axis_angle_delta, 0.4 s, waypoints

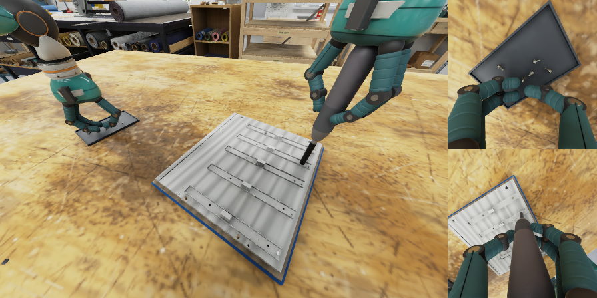R 439 -89 153, -4 -2 -100, -71 -71 4, 21, tips 0 -18 143, 12 20 145, -12 19 146. L 430 445 14, 0 0 -100, 47 -88 0, 6, tips 0 12 129, 12 -11 130, -12 -11 131. Base. Head 15 45. Camera 186 21 277, 68 18 -71, 26 -97 0

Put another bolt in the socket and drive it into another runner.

right position: 0.0 0.0 0.2; rotation: 0.26 0.95 -0.15 0.2; gripper: 0.6; thumb: 0.0 2.3 -1.1; index: 0.0 -2.2 -0.9; middle: 0.0 -1.6 -0.6
left position: 0.0 0.0 0.0; gripper: 0.6; thumb: 0.0 0.0 0.0; index: 0.0 0.0 0.0; middle: 0.0 0.0 0.0
base: 0.0 0.0 0.0
head: -0.1 0.0
